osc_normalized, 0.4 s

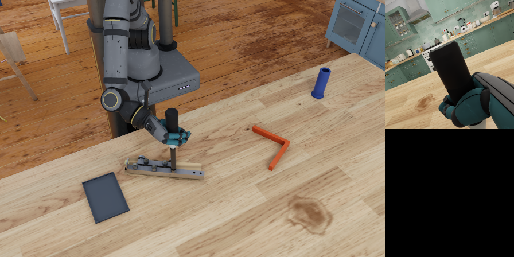R 529 -64 172, 30 89 -35, 94 -33 -3, 0, tips 12 39 101, 18 37 102, 4 37 102. Base. Camera 1116 -384 846, -62 36 -70, 49 87 1

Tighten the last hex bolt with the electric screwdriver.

[0.002, -0.001, -0.011, 0.000, 0.000, 0.000, 1.00, 0.000, 0.000, 0.000, 0.000, 0.000, 0.000, 0.000, 0.000, 0.000, 0.000, 0.000, 0.000]
